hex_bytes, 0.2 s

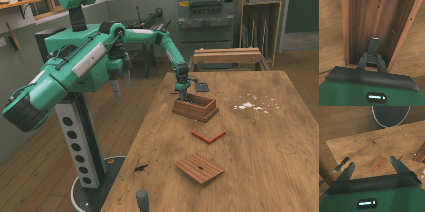R -176 369 849, 0 100 0, 21 0 98, 110. L 84 726 1398, -1 100 0, -63 0 -78, 28. Base. Camera 801, -5 48 88, 100 10 0

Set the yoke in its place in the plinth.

8008008008008008000007FF7D9838800800800FFF800800800
